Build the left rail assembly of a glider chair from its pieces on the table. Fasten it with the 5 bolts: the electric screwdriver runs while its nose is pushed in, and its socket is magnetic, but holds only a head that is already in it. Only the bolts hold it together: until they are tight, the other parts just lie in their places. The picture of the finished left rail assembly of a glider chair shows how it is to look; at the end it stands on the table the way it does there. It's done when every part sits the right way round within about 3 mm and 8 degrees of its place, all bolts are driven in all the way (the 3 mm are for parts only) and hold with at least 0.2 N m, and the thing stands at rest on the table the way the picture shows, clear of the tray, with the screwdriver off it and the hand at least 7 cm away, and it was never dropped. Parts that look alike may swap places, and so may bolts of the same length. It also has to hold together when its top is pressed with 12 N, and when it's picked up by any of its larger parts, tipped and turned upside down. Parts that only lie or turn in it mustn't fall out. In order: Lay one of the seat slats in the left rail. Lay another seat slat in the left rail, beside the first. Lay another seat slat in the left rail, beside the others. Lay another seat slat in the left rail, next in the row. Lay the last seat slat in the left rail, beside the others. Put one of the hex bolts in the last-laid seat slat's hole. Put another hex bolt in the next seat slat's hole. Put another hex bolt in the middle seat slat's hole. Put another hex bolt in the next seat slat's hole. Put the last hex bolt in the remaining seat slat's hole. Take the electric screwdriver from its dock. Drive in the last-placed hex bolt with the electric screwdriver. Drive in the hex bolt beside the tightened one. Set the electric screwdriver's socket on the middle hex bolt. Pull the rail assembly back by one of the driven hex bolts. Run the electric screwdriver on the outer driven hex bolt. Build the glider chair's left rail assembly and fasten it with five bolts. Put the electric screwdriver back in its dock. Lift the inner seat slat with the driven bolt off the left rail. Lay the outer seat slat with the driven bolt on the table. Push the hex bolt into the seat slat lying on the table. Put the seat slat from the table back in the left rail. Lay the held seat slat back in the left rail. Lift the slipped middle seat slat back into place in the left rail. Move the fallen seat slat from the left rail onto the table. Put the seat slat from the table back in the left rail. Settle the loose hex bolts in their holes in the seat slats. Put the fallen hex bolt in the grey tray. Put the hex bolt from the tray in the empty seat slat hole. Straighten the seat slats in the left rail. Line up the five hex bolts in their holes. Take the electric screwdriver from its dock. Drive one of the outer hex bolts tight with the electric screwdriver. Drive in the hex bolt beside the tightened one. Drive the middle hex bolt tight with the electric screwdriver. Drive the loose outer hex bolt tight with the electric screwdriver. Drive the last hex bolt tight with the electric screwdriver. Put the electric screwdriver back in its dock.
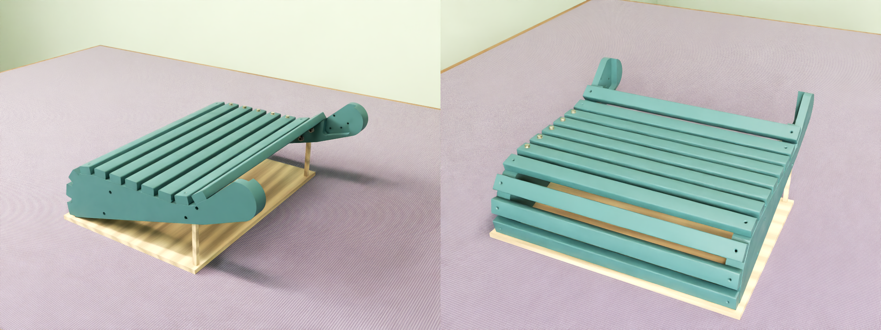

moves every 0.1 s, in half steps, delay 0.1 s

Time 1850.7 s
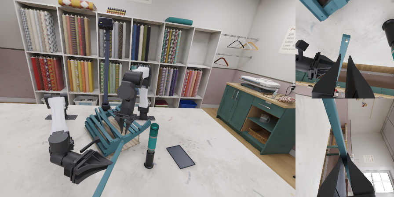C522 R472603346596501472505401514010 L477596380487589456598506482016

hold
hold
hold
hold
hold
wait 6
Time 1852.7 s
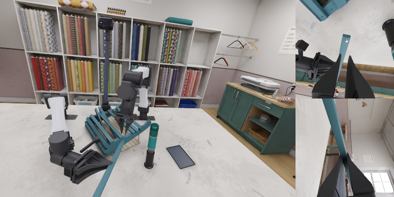C522 R472603346596501472505401514010 L477596380487589456598506482016

hold
hold
hold
hold
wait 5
L498506493502502501500
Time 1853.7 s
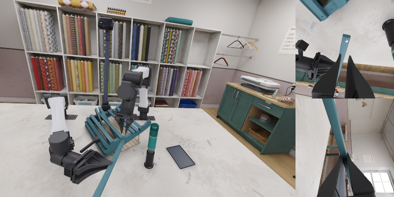C522 R472603346596501472505401514010 L477596380487589456598506482016

L501510496506502500500
L500516500511502499500
L498522499515502498500
L495528503517502499500
L494532505520502497500
L494534507521502498500
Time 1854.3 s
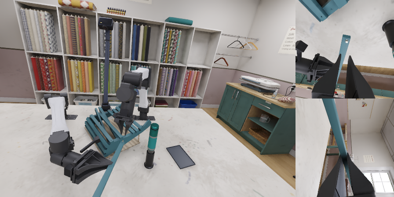C522 R472603346596501472505401514010 L476597379487590459598506482016

L492534506521502498500
L492532506521502498500
L490532507521502498500
L491530510521502500500
L491526510519502499500
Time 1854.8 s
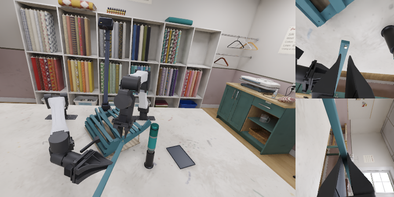C522 R472603346596501472505401514010 L476602379488594467598506482016

L491522510
hold
hold
L490508505
hold
